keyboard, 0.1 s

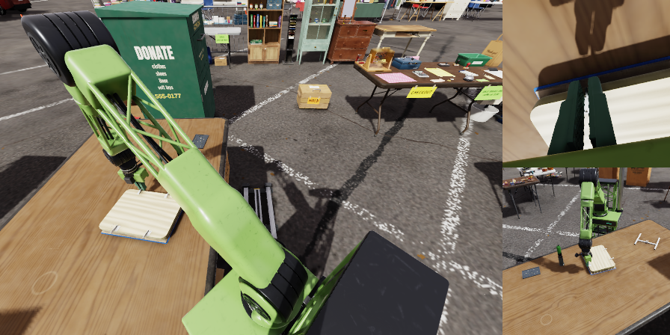R -545 755 601, 1 100 0, 99 -1 -15, 8. Base. Camera 790, 0 71 71, 100 0 0

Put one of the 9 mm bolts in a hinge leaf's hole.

> r2
